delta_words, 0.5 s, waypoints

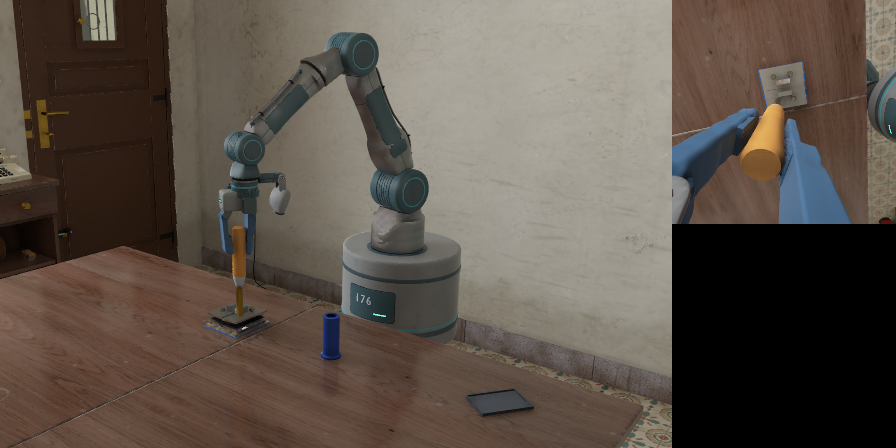R -213 532 1685, -1 100 0, 92 1 40, 32. Base. Camera 1505, 0 27 96, 100 -1 0

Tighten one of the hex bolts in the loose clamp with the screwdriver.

R down 5 tipaway 0 close 32
